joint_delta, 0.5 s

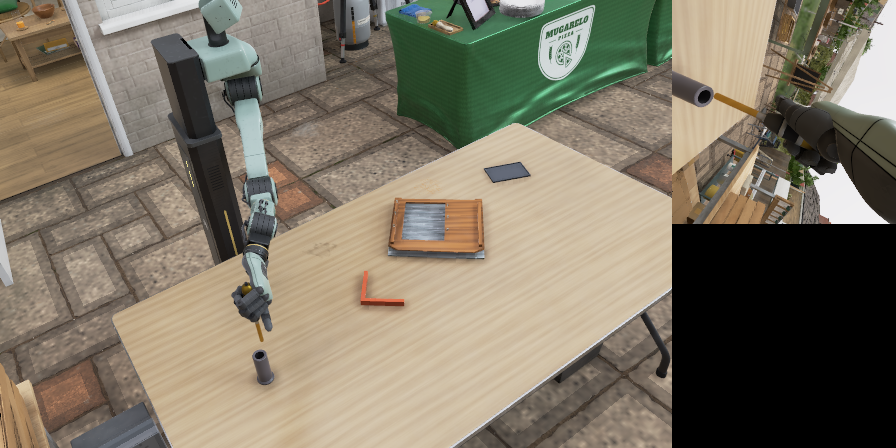R joints 108 56 61 -25 -46 -57, -305 -817 262, -91 -24 -32, 26 -96 -2, 0, tips 78 115 95, 28 49 98, 7 43 83, -15 43 75. Torso joints 483. Base. Camera -449 -1860 1331, 31 71 -63, 88 -47 -10

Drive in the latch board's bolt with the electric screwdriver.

R417425663440387530501t501499501i500499496m500501495r500501497
